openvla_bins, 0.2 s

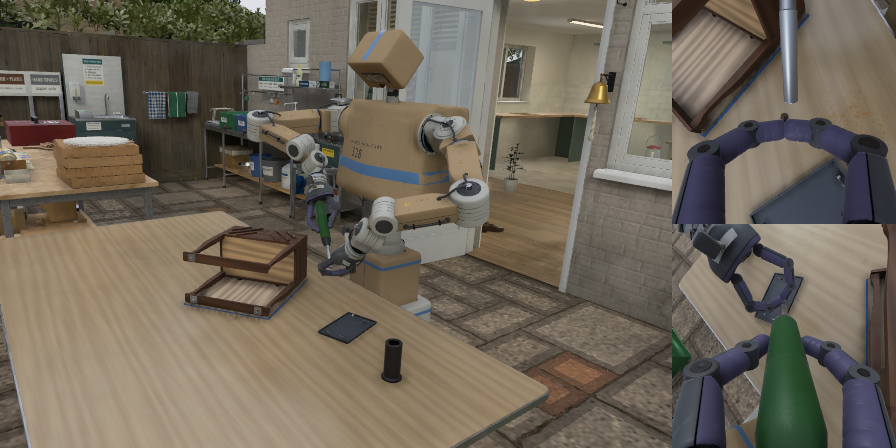R -35 7 1521, 14 86 -49, -91 31 27, 23, tips 0 -19 145, 0 21 146. L -17 144 1443, -44 51 74, 89 10 45, 0, tips 0 6 129, 0 -5 129. Base. Camera 654, 4 -96 -28

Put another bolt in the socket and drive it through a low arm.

128 128 128 128 128 128 15 128 128 128 128 128 128 130 127 132 128 128 128 1 128 128 128 128 128 128 128 128 128
